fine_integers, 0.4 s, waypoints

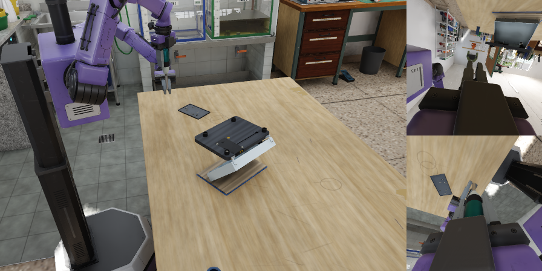R 409 27 353, -2 3 -100, -91 -42 1, 35. L 413 35 221, -25 -94 -22, 97 -26 0, 10. Base. Camera 7 -1210 827, 35 76 -55, 90 -43 -1
40928,2689,35261,-26300,16903,525,3540,41294,3487,22132,15799,12161,-12701,964,0,0,0

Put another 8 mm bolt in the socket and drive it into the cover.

40867,2758,37256,-26298,16895,515,2598,41314,3507,22126,15810,12164,-12682,982,-7,1,1
